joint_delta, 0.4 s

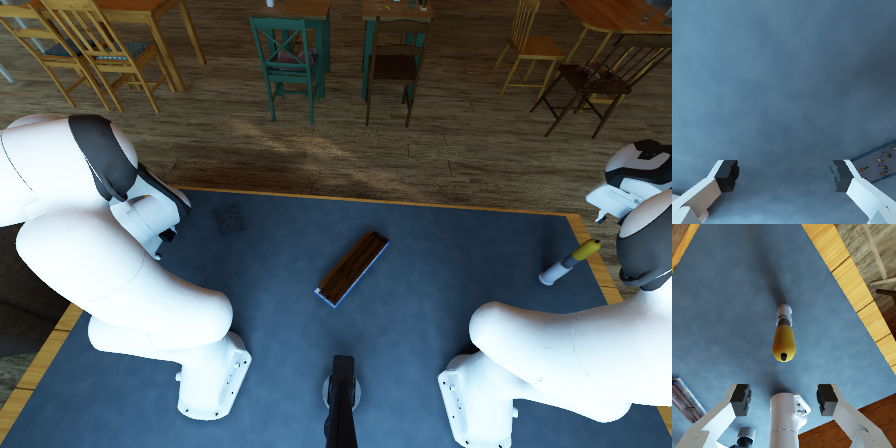R joints -30 -12 -12 136 -3 55 2, 405 -673 302, 0 0 -100, -67 -74 0, 58. L joints -10 5 -28 157 9 19 -143, 363 616 100, 1 -1 -100, 100 -10 1, 80. Camera -87 7 904, 58 5 -81, 9 -100 0

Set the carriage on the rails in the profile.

L416502443488501515405500
